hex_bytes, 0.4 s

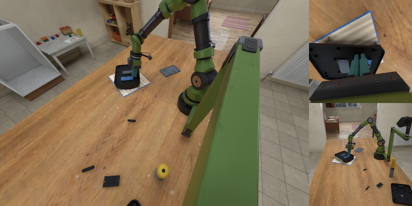R -140 461 577, -22 97 -10, 39 -1 -92, 6. Camera 537, 0 81 59, 100 0 0

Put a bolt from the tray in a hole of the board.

81780A803800800800FFF
